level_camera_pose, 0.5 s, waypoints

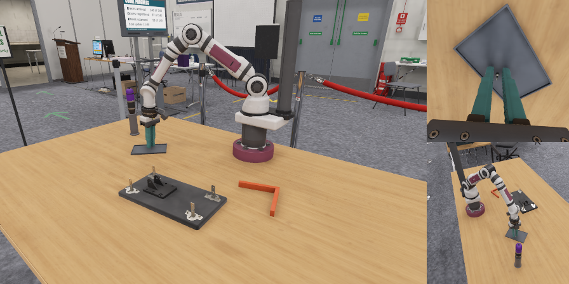R -279 453 1088, -7 100 5, -56 0 -83, 13. Camera 1232, 0 38 93, 100 0 0
R430613522493600505444500417013

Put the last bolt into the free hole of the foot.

R430614522493600505444500417000
